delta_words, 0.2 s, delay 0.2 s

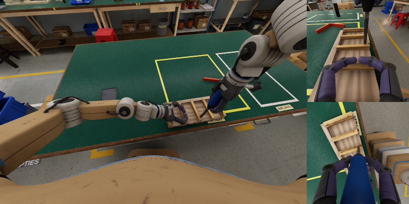R 248 370 225, 0 100 1, -17 1 -98, 24, tips 0 -20 146, 0 21 147. L 168 475 236, 89 42 16, 18 0 -98, 3, tips 0 10 130, 0 -10 131. Base. Head 0 57. Camera 525, 0 84 54, 100 0 0

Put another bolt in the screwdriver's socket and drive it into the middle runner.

R up 1 tipaway 0 close 15t500527486i500461478 L right 0 open 1t500500500i500500500
